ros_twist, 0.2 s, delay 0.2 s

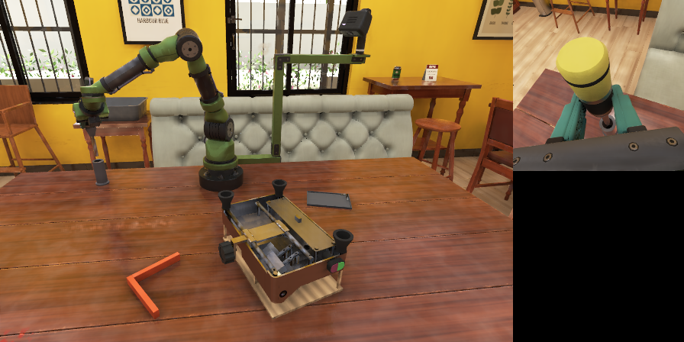R -33 -449 238, -71 -41 -58, -50 87 0, 37. Camera 1075 -5 535, -90 12 -42, 13 99 1

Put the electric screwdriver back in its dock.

twist: {linear: {x: 0.002, y: -0.001, z: -0.130}, angular: {x: 0.00, y: 0.00, z: 0.00}}
gripper: {position: 0.028}
